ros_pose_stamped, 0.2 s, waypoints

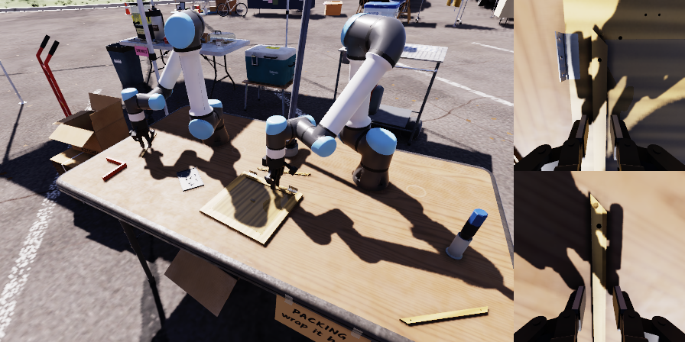R 300 -710 30, 0 0 -100, 47 -88 0, 30. L 313 68 42, 0 0 -100, 99 -11 0, 24. Camera 1122 430 773, -70 -39 -60, -47 88 -3
right_pose: {position: {x: 0.2995, y: -0.7104, z: 0.0295}, orientation: {x: -0.970, y: -0.242, z: 0.002, w: 0.002}}
right_gripper: {position: 0.0300}
left_pose: {position: {x: 0.3126, y: 0.0678, z: 0.0419}, orientation: {x: -0.744, y: -0.668, z: 0.000, w: 0.001}}
left_gripper: {position: 0.0240}

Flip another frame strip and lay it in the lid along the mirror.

right_pose: {position: {x: 0.2994, y: -0.7104, z: 0.0279}, orientation: {x: -0.970, y: -0.242, z: 0.003, w: -0.001}}
left_pose: {position: {x: 0.3126, y: 0.0678, z: 0.0420}, orientation: {x: -0.744, y: -0.668, z: 0.000, w: 0.001}}
